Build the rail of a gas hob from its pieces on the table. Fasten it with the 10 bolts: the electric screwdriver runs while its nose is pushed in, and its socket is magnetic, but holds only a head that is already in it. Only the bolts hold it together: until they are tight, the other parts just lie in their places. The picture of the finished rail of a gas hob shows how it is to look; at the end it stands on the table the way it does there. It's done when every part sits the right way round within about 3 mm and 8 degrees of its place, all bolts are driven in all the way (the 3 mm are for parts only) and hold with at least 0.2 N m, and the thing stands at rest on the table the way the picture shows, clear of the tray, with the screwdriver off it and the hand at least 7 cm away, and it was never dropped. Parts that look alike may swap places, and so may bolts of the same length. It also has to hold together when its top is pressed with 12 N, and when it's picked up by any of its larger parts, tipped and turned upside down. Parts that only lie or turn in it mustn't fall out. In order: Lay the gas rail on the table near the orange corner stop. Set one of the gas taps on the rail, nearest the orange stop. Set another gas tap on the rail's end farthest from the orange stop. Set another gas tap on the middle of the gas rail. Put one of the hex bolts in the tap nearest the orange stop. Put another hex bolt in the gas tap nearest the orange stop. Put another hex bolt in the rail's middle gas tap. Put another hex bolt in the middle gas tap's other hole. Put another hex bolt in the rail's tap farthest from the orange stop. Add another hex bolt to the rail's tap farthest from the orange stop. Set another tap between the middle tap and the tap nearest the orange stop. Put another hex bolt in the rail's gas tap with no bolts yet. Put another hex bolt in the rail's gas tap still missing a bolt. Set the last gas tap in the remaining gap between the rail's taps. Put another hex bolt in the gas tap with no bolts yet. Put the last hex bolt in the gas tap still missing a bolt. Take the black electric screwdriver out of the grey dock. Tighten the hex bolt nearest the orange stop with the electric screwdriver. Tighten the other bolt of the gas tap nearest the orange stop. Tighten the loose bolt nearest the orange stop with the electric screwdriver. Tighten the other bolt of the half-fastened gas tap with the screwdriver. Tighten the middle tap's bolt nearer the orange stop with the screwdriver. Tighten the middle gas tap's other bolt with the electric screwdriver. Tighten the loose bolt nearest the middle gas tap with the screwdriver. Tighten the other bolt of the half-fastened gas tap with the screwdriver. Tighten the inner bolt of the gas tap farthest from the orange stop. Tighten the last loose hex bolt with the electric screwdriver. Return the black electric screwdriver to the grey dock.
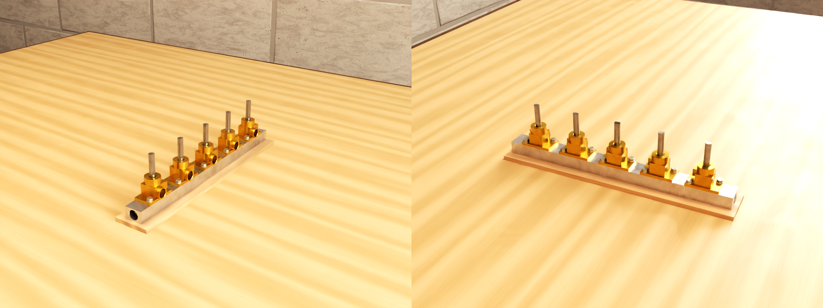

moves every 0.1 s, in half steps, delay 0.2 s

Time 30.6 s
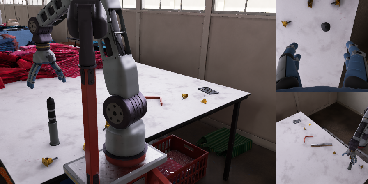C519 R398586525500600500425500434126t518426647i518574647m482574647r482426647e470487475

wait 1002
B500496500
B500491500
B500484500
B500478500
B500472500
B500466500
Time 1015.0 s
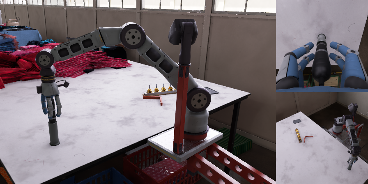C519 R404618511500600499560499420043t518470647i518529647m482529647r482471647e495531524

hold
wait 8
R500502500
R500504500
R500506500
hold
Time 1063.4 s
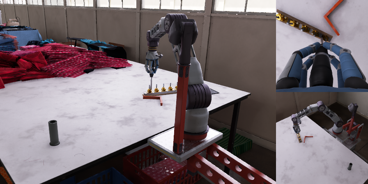C519 R528613689500600499433499426005t519489646i518510645m482511646r482488646e553523602

R500504500i507478488m507476487r507523488
R500504500i507478488m507476487r507523488
Ri507478488m507476487r507523488
R498504500i507478488m507476487r507523488
R500502498i507478488m507476487r507523488
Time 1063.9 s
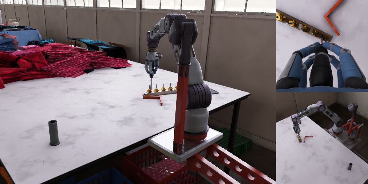C519 R528615689500600500433499426005t519489646i518510645m482511646r482488646e553524602

R500506498i507478488m507476487r507523488
R500508500i507478488m507476487r507523488
R500508500i507478488m507476487r507523488
R500508500i507478488m507476487r507523488
R500510500i507478488m507476487r507523488
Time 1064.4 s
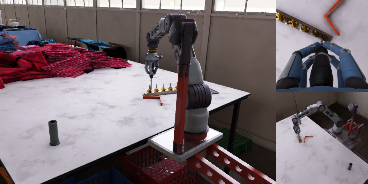C519 R528616689500600500433500426005t519489646i518510645m482511645r482488646e553524602

Ri507478488m507476487r507523488
Ri507478488m507476487r507523488
Ri507478488m507476487r507524488
R500508500i507478488m507476487r507523488
Ri507478488m507476487r507523488
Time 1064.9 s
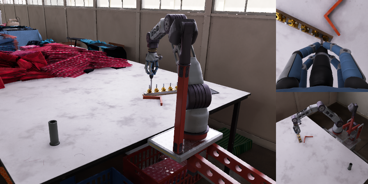C519 R528616689500600500433500426005t519489646i518510645m482511645r482488646e553524602

Ri507478488m507476487r507523488
R500508500i507478488m507476487r507523488
Ri507478488m507476487r507523488
Ri507478488m507476487r507523488
R500508500i507478488m507476487r507524488
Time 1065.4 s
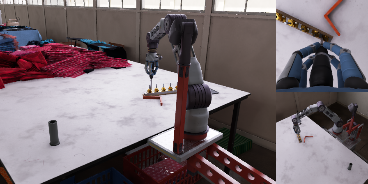C519 R528616689500600500433500426005t519489646i518510645m482511645r482488646e553524602

Ri507478488m507476487r507524488
Ri507478488m507476487r507523488
R500508500i507478488m507476487r507523488
Ri507478488m507476487r507523487
Ri507478489m507476487r507524488
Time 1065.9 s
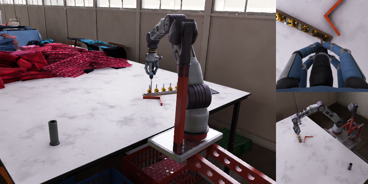C519 R528616689500600500433500426005t519489646i518510645m482511645r482488646e553524603

R500508500i507478489m507476487r507524488
Ri507478488m507476487r507523488
Ri507478488m507476487r507523488
R500508498i507478488m507476487r507523488
Ri507478488m507476487r507523488
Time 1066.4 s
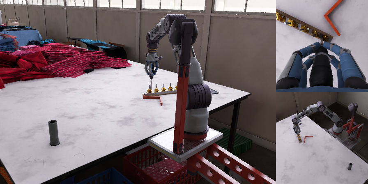C519 R528617689500600500433500426005t519489646i518510645m482511645r482488646e553524603

Ri507478488m507477487r507524488
R500508500i507478488m507477487r507524487
Ri507478488m507477487r507524487
R500508500i507478488m507477487r507523487
Ri507478488m507477487r507523488
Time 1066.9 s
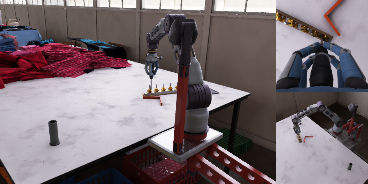C519 R528617689500600500433500426005t519489646i518510645m482511645r482488646e553524602

R500508500i507478489m507476487r507523488
Ri507478488m507476487r507523488
R500508500500500500500i507478488m507477487r507523488
Ri507478488m507477487r507523488
R500508500i507478488m507477487r507523488
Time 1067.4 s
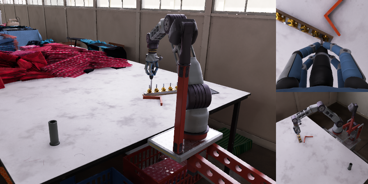C519 R528617689500600500433500426005t519489646i518510645m482511645r482488646e553524603

Ri507478488m507477487r507523488
Ri507478488m507477487r507523488
Ri507478488m507477487r507523488
Ri507478488m507477487r507523488
Ri507478488m507477487r507523488
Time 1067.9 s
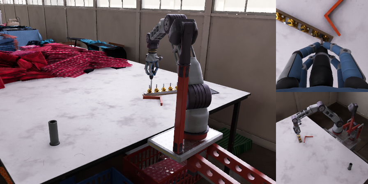C519 R528617689500600500433500426005t519489646i518510645m482511645r482488646e553524602

Ri507478488m507477487r507523488
Ri507478488m507477487r507523488
Ri507478488m507477487r507523488
Ri507478488m507477487r507523488
Ri507478488m507477487r507523488
Ri507478488m507477487r507523488
Ri507478488m507477487r507523488
Ri507478488m507477487r507523488
Ri507478488m507477487r507523488
Ri507478488m507477487r507523488
Ri507478488m507477487r507523488
Ri507478488m507477487r507523488
Ri507478488m507477487r507523488
Ri507478488m507477487r507523488
Ri507478488m507477487r507523488
Ri507478488m507477487r507523488
Ri507478488m507477487r507523488
Ri507478488m507477487r507523488
Ri507478488m507477487r507523488
Ri507478488m507477487r507523488
Ri507478488m507477487r507523488
Ri507478488m507477487r507523488
Ri507478488m507477487r507523488
Ri507478488m507477487r507523488
Ri507478488m507477487r507523488
Ri507478488m507477487r507523488
Ri507478488m507477487r507523488
Ri507478488m507477487r507523488
Ri507478488m507477487r507523488
Ri507478488m507477487r507523488
Ri507478488m507477487r507523488
Ri507478488m507477487r507523488
Ri507478489m507477488r507523488
Ri507478489m507477488r507523488
Ri507478488m507477487r507523488
Ri507478488m507477487r507524488
Ri507478488m507477487r507524488
Ri507478489m507477488r507523488
Ri507478489m507477488r507524488
Ri507478489m507477488r507524488
R500502500i507478489m507477488r507524488
R500496500i507478488m507477487r507524487
R500490500i507478488m507477487r507524487
R500484500i507478488m507477487r507524487
R500468500i507478488m507477487r507524487
R504454498i507478488m507477487r507524487
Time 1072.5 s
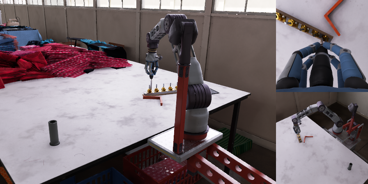C519 R528616689500600500433500426005t519489646i518510645m482511645r482488646e553524602

R516460496i507478488m507477487r507524487
R526470493500500498500i507478488m507477487r507524487
R526486493i507478488m507477487r507524487
R520500494i507478488m507477487r507524487
R516504496i507478488m507477487r507524487
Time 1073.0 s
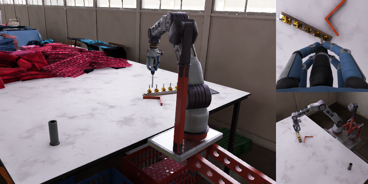C519 R531608688500600500433500426005t519489646i518510645m482511645r482488646e555521599

R510500498i507478488m507477487r507524487
R506500500i507478488m507477487r507524487
Ri507478488m507477487r507524487
Ri507478488m507477487r507524487
Ri507478488m507477487r507524487
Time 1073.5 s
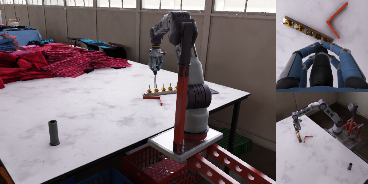C519 R534608687500600500433500426005t519489646i518510645m482511645r482488646e556520598

Ri507478488m507477487r507524487
Ri507478488m507477487r507524487
Ri507478488m507477487r507524487
Ri507478488m507477487r507524487
Ri507478488m507477487r507524487
Ri507478488m507477487r507524487
Ri507478488m507477487r507524487
Ri507478488m507477487r507524487
Ri507478488m507477487r507524487
Ri507478488m507477487r507524487
Ri507478488m507477487r507524487
Ri507478488m507477487r507524487
Ri507478488m507477487r507524487
Ri507478488m507477487r507524487
Ri507478488m507477487r507524487
Ri507478488m507477487r507524487
Ri507478488m507477487r507524487
Ri507478488m507477487r507524487
Ri507478488m507477487r507524487
Ri507478488m507477487r507524487
Ri507478488m507477487r507524487
Ri507478488m507477487r507524487
Ri507478488m507477487r507524487
Ri507478488m507477487r507524487
Ri507478488m507477487r507524487
Ri507478488m507477487r507524487
Ri507478488m507477488r507524487
Ri507478488m507477488r507524487
Ri507478488m507477487r507524487
Ri507478488m507477487r507524487
Ri507478488m507477487r507524487
Ri507478488m507477488r507524487
Ri507478488m507477488r507524487
Ri507478488m507477488r507524487
Ri507478488m507477487r507524487
Ri507478488m507477487r507524487
Ri507478488m507477488r507524487
Ri507478488m507477488r507524487
Ri507478488m507477488r507524487
Ri507478488m507477488r507524487
Ri507478488m507477488r507524487
Ri507478488m507477488r507524487
Ri507478488m507477488r507524487
Ri507478488m507477488r507524487
Ri507478488m507477488r507524487
Ri507478488m507477488r507524487
Ri507478488m507477488r507524487
Ri507478488m507477488r507524487
Ri507478488m507477488r507524487
Ri507478488m507477488r507524487
Ri507478488m507477488r507524487
Ri508478488m507477488r507524487
Ri508478488m507477488r507524487
Ri508478488m507477488r507524487
Ri508478488m507477488r507524487
Ri508478488m507477488r507524487
Ri508478488m507477488r508524487
Ri508478488m507477488r508524487
Ri508478488m507477488r508524487
Ri508478488m507477488r508524487
Ri508478488m507477488r508524487
Ri508478488m508477488r508524487
Ri508478488m508477488r508524487
Ri508478488m508477488r508524487
Ri508478488m508477488r508524487
Ri508478488m508477488r508524487
Ri508478488m508477488r508524487
Ri508478488m508477488r508524487
Ri508478488m508477488r508524487
Ri508478488m508477488r508524487
Ri508478488m508477488r508524487
Ri508478488m508477488r508524487
Ri508478488m508477488r508524487
Ri508478488m508477488r508524487
Ri508478488m508477488r508524487
Ri508478488m508477488r508524487
Ri508478488m508477488r508524487
Ri508478488m508477488r508524487
Ri508478488m508477488r508524487
Ri508478488m508477488r508524487
Ri508478488m508477488r508524487
Ri508478488m508477488r508524487
Ri508478488m508477488r508524487
Ri508478488m508477488r508524487
Ri508478488m508477488r508524487
Ri508478488m508477488r508524487
Ri508478488m508477488r508524487
Ri508478488m508477488r508524487
Ri508478488m508477488r508524487
Ri508478488m508477488r508524487
Ri508478488m508477488r508524487
Ri508478488m508477488r508524487
Ri508478488m508477488r508524487
Ri508478488m508477488r508524487
Ri508478488m508477488r508524487
Ri508478488m508477488r508524487
Ri508478488m508477488r508524487
Ri508478488m508477488r508524487
Ri508478488m508477488r508524487
Ri508478488m508477488r508524487
Ri508478488m508477488r508524487
Ri508478488m508477488r508524487
Ri508478488m508477488r508524487
Ri508478488m508477488r508524487
Ri508478488m508477488r508524487
R500502498i508478488m508477488r508524487
R500506498502500498500i508478488m508477488r508524487
R500508498i508478488m508477488r508524487
R500506500i508478488m508477488r508524487
R500506500i508478488m508477488r508524487
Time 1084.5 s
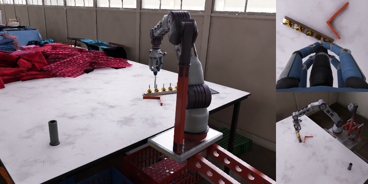C519 R534609687501600501433501426005t519489646i518510645m482511645r482488646e556520598

R500508500i508478488m508477488r508524487
R500508500i508478488m508477488r508524487
R500508500i508478488m508477488r508524487
R500506500i508478488m508477488r508524487
R500506500i508478488m508477488r508524487
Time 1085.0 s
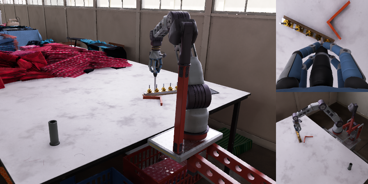C519 R534612687501600501433502426005t519489646i518510645m482511645r482488646e556520599

R500504500i508478488m508477488r508524487
Ri508478488m508477488r508524487
Ri508478488m508477488r508524487
Ri508478488m508477488r508524487
Ri508478488m508477488r508524487
Ri508478488m508477488r508524487
Ri508478488m508477488r508524487
Ri508478488m508477488r508524487
Ri508478488m508477488r508524487
Ri508478488m508477488r508524487
R500498500498500498500i508478488m508477488r508524487
R498498500i508478488m508477488r508524487
